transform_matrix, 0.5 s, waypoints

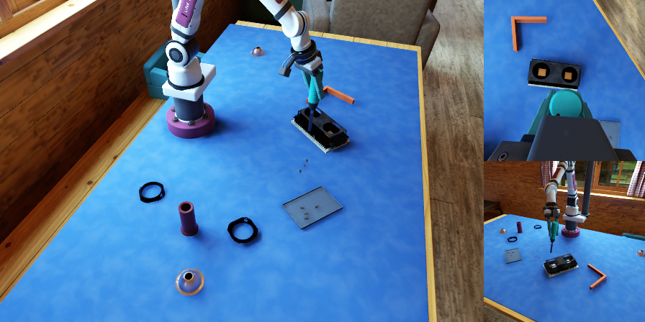R 417 39 200, 31 23 -92, 77 -62 11, 34. Camera 486 -901 814, -22 67 -71, 95 31 0
matrix: 0.549 0.775 0.313 0.417 0.748 -0.623 0.229 0.039 0.372 0.108 -0.922 0.200; gripper: 0.034

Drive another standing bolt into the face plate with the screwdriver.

matrix: 0.818 0.423 0.391 0.441 0.386 -0.906 0.174 -0.052 0.428 0.008 -0.904 0.174; gripper: 0.000
